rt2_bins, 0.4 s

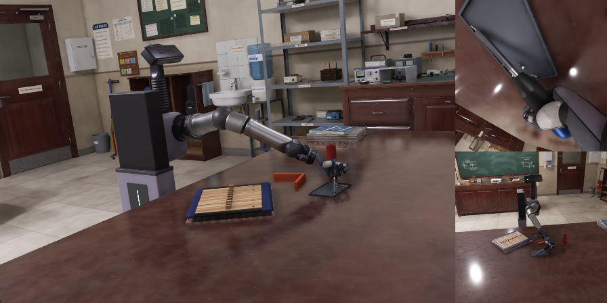R 115 -841 64, 27 -95 12, 30 -3 -95, 0, tips 13 41 102, 18 48 103, 3 36 103, -10 46 101. Base. Camera -1496 -1586 526, 76 61 -20, 60 -79 -11

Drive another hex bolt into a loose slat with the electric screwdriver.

0 121 128 128 128 128 128 255 128 128 128 128 128 128 128 127 127 128 128 128 128 128 128
